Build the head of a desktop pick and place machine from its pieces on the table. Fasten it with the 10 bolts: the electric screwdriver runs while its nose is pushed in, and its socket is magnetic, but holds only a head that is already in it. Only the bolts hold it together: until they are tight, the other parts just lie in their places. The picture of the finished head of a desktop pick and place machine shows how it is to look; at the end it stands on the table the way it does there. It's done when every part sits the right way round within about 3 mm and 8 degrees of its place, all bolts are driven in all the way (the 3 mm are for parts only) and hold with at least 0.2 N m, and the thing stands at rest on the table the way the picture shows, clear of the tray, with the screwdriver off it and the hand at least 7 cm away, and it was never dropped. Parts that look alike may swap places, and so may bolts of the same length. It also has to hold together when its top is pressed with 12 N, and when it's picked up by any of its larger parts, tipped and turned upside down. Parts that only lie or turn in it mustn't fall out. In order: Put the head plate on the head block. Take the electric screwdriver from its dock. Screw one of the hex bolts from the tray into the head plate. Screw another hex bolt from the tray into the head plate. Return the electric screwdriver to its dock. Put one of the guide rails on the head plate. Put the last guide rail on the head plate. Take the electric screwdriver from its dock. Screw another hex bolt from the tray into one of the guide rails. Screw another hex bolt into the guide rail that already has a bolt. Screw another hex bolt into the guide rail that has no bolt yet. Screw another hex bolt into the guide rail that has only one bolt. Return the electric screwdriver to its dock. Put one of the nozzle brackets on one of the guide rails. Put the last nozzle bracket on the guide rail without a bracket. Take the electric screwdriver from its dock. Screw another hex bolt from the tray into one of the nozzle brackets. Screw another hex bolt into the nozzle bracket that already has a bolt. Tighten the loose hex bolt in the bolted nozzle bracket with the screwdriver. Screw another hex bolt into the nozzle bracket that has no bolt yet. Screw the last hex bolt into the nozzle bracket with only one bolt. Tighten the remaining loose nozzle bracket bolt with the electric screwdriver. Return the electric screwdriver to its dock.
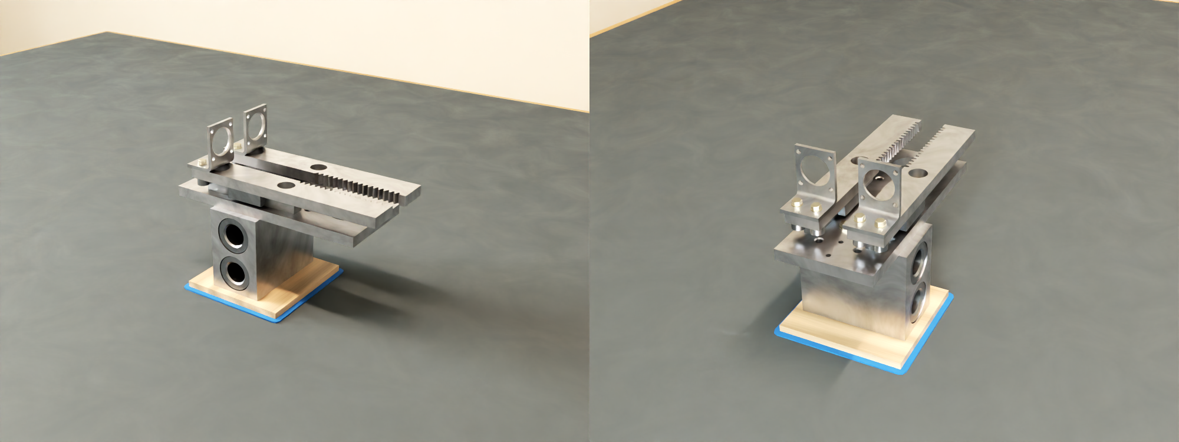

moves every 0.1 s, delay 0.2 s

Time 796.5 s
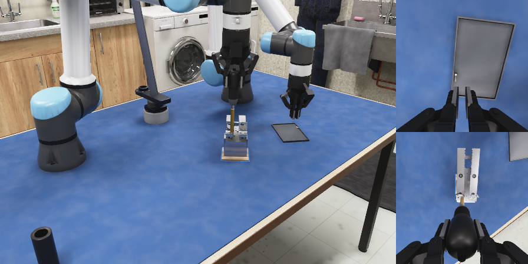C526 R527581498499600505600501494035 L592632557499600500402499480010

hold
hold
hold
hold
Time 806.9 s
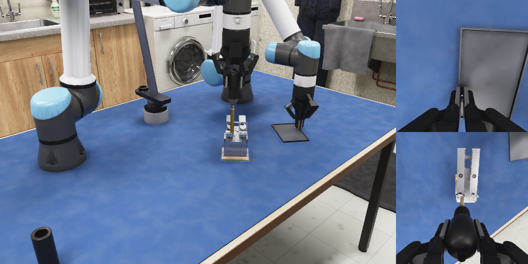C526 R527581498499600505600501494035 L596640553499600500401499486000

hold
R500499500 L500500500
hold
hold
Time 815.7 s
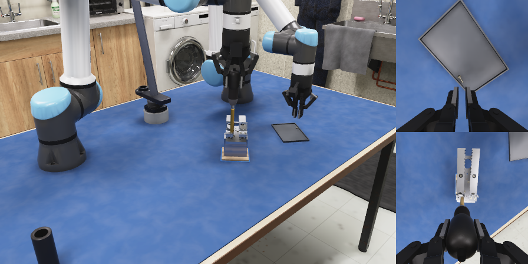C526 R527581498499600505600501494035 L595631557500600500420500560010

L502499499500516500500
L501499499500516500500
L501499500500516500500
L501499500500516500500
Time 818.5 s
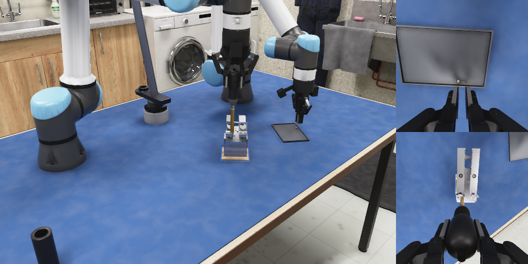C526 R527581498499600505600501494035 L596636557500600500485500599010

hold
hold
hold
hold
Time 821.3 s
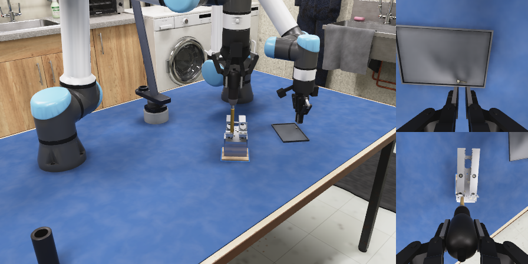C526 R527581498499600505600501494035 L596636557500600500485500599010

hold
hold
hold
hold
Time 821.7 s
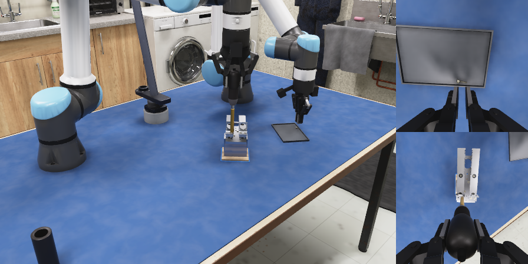C526 R527581498499600505600501494035 L596636557500600500485500599010

hold
hold
L500500500500497500500
L500499500500494500500
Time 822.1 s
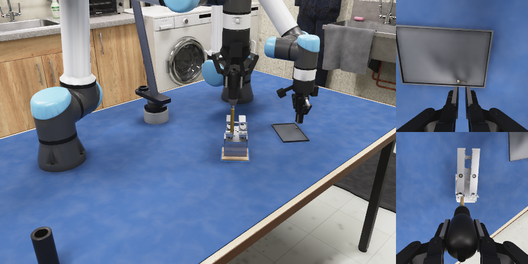C526 R527581498499600505600501494035 L596636557500600500485500599010

L500498500500491500500
L499497500500487500500
L499497500500484500500
L499497500500483500500
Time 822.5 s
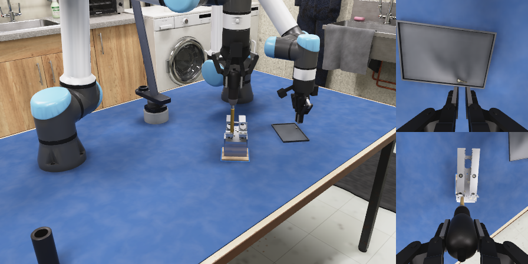C526 R527581498499600505600501494035 L596635557500600500474500597010

L499497500500483500500
L499497501500483500500
L500497501500483500500
L500497500500482500500
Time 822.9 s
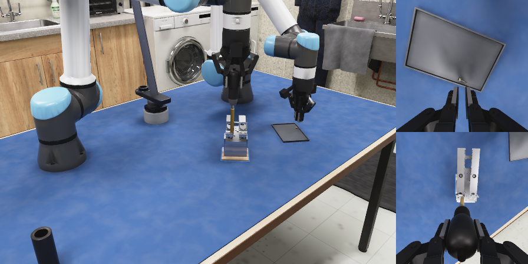C526 R527581498499600505600501494035 L596634557500600500450500587010

L499497500501483500500
L499497500501483500500
L499497500500483500500
L499497500500483500500
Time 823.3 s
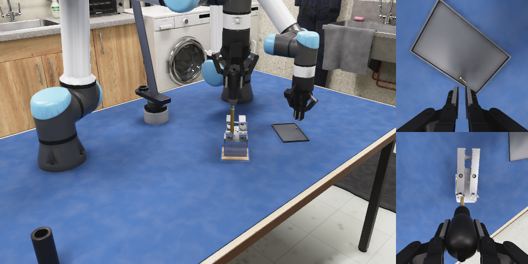C526 R527581498499600505600501494035 L596633557500600500429500570010

L500497500500483500500
L500497500500482500500
L499497500500482500500
L499497500500483500500
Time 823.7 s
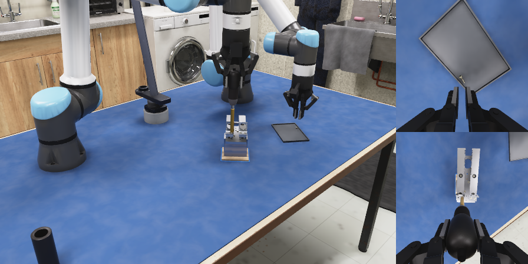C526 R527581498499600505600501494035 L595632557500600500413500549010

L500497500500484500500
L500499500500485500500
L499503500500487500500
L499507500500491500500
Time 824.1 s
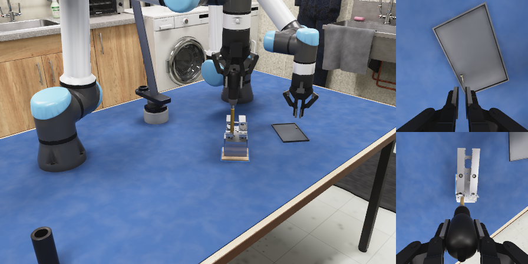C526 R527581498499600505600501494035 L595630557500600500403500525010

L500510500
L500511500500499500500
L500510500
L500506500
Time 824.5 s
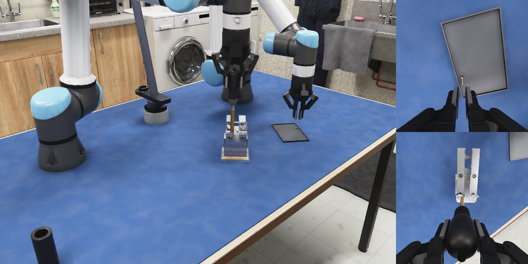C526 R527581498499600505600501494035 L595634557500600500401500514010

hold
hold
L500500500
hold
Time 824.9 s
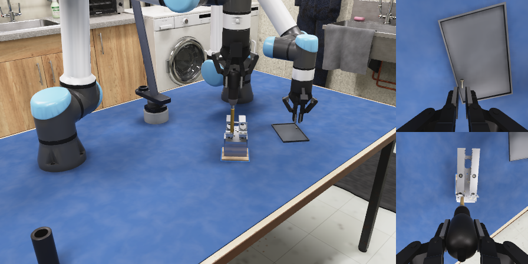C526 R527581498499600505600501494035 L595636557500600500401500514010

hold
hold
hold
hold
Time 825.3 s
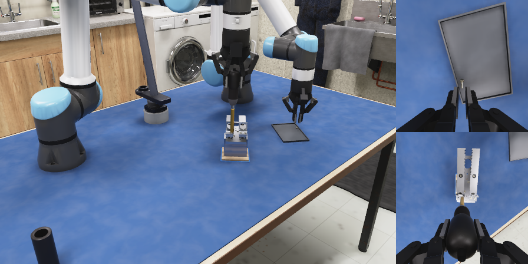C526 R527581498499600505600501494035 L595636557500600500401500514010

hold
hold
hold
hold
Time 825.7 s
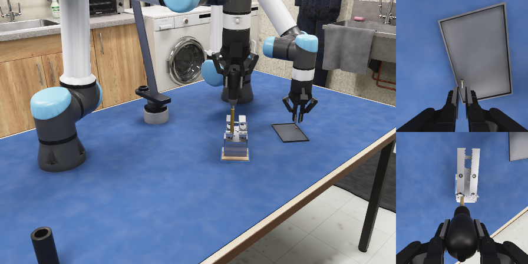C526 R527581498499600505600501494035 L595636557500600500401500514010

hold
hold
hold
hold
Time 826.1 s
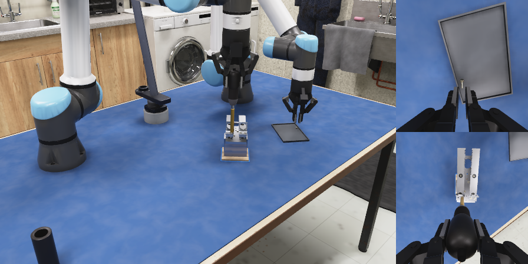C526 R527581498499600505600501494035 L595636557500600500401500514010

hold
hold
hold
hold
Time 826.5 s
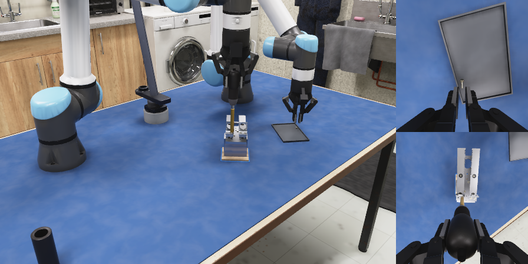C526 R527581498499600505600501494035 L595636557500600500401500514010

hold
hold
hold
hold
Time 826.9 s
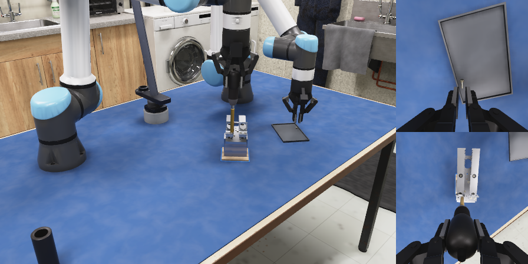C526 R527581498499600505600501494035 L595636557500600500401500514010

hold
hold
hold
hold
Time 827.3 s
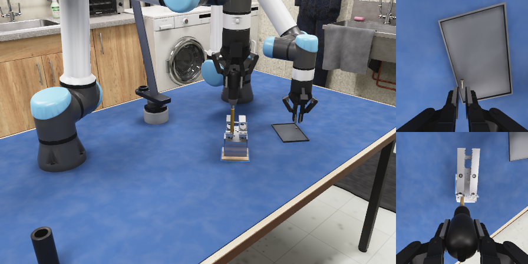C526 R527581498499600505600501494035 L595636557500600500401500514010

hold
hold
hold
hold
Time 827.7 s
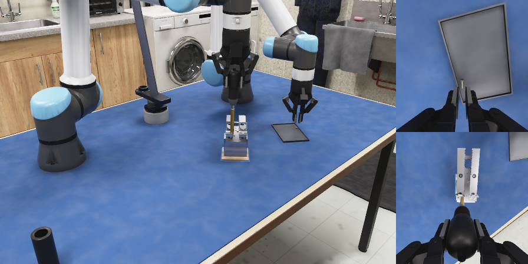C526 R527581498499600505600501494035 L595636557500600500401500514010

hold
hold
hold
hold
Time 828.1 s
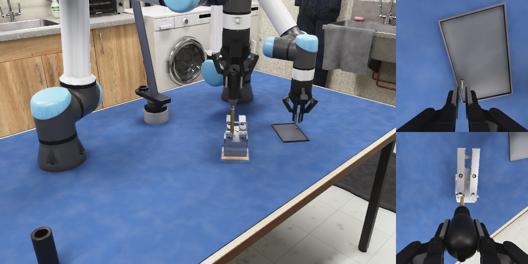C526 R527581498499600505600501494035 L595636557500600500401500514010

hold
hold
hold
hold
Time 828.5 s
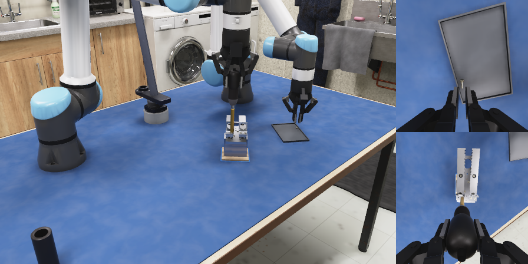C526 R527581498499600505600501494035 L595636557500600500401500514010

hold
L500503500500499500500
L500506499
L500509498500499500500
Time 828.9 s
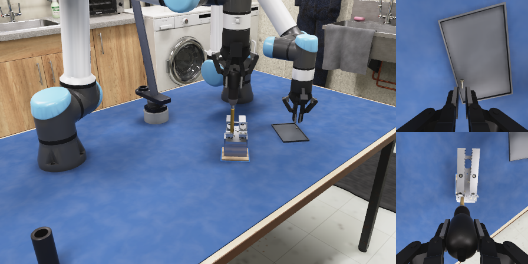C526 R527581498499600505600501494035 L595636557500600500401500514010

L499510498500498500500
L499508499
L500505500
hold
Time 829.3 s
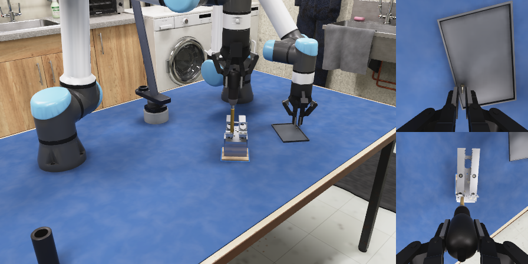C526 R527581498499600505600501494035 L595640556499600501401499511010

hold
hold
hold
hold
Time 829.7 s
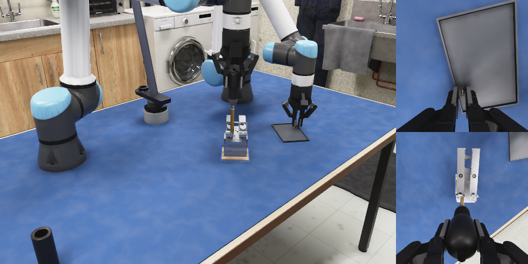C526 R527581498499600505600501494035 L595641556500600500401500511010

hold
hold
hold
hold
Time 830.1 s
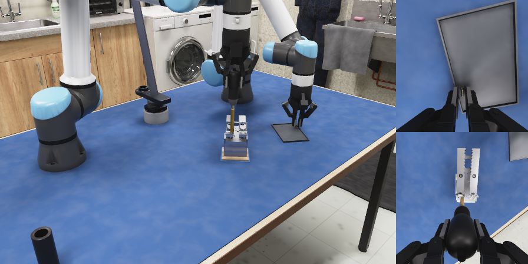C526 R527581498499600505600501494035 L595641556500600500401500511010

hold
L500500500500500500497
hold
L500500500500500500497
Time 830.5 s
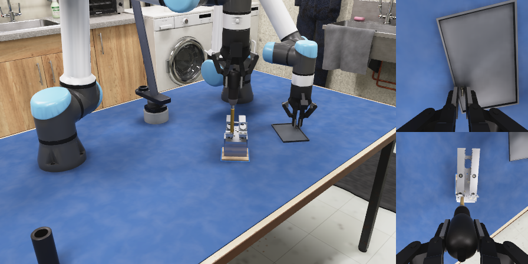C526 R527581498499600505600501494035 L595641556500600500401500511009

hold
L499503500500500500507
hold
L500500500
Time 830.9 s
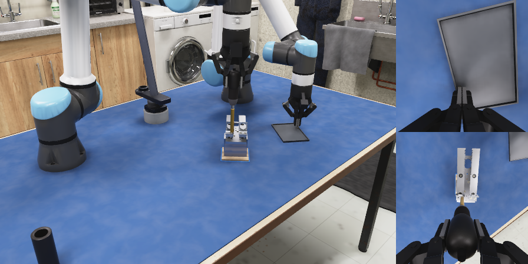C526 R527581498499600505600501494035 L595640556500600500401500511000

hold
hold
hold
hold
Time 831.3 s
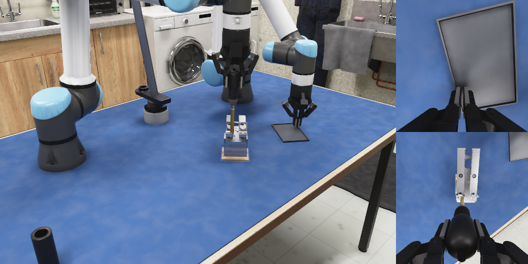C526 R527581498499600505600501494035 L595640556500600500401500511004

hold
hold
hold
L500500500500500500506
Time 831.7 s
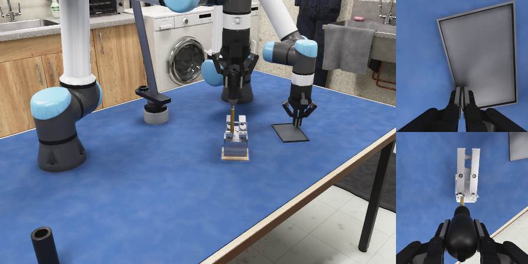C526 R527581498499600505600501494035 L595640556500600500401500511004

hold
hold
hold
hold
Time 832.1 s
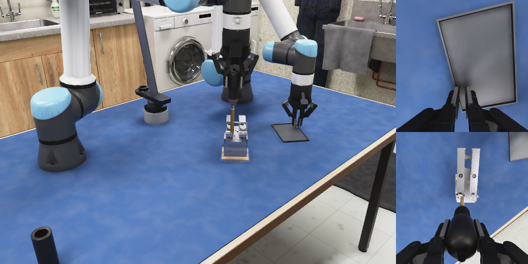C526 R527581498499600505600501494035 L595640556500600500401500511010

L500499500
L500496500
L499491501
L498488502
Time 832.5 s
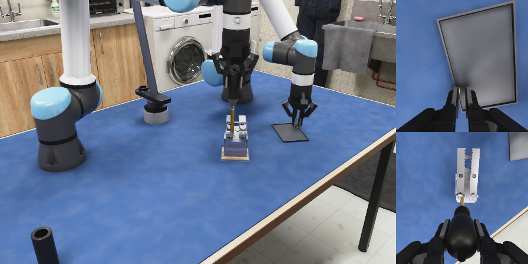C526 R527581498499600505600501494035 L595640556500600500401500511010

L497487503
L496486503
L497489502
L498494502
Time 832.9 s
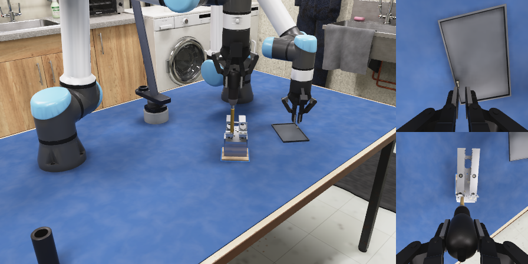C526 R527581498499600505600501494035 L594635557500600500401500511010

L499497501
hold
hold
L500500500
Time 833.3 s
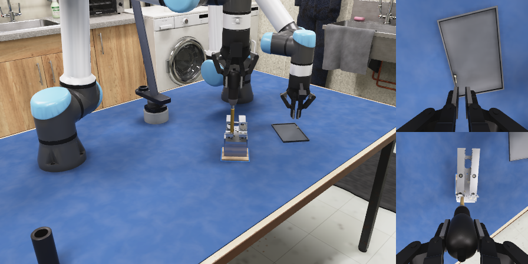C526 R527581498499600505600501494035 L593632558500600500401500511010

hold
hold
hold
hold
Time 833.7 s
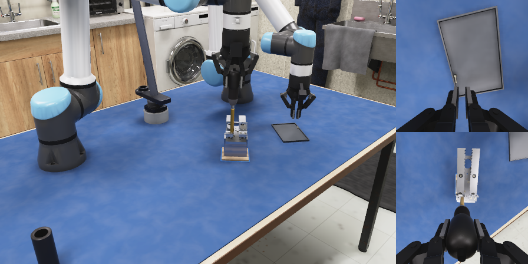C526 R527581498499600505600501494035 L593632558500600500401500511010

hold
hold
hold
hold
